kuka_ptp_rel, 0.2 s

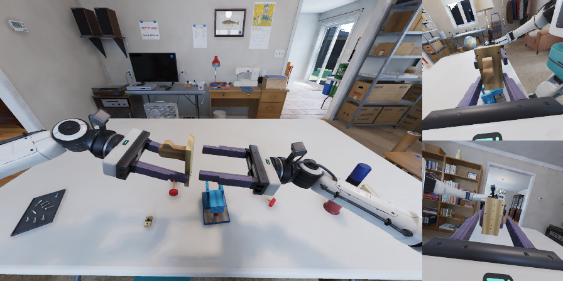R joints 48 49 -57 109 -23 37 -91, 429 14 254, 3 99 13, 100 -4 7, 79. L joints 81 62 -78 108 144 -52 112, 433 68 229, -1 -93 -37, -100 4 -7, 59. Torso joints 261. Base. Camera 159 0 490, 84 0 -54, 0 -100 0

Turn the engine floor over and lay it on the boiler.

R: PTP_REL {A1 0.56, A2 -0.86, A3 -0.59, A4 0.03, A5 -0.59, A6 -0.93, A7 0.49}
L: GRIP(49.1)
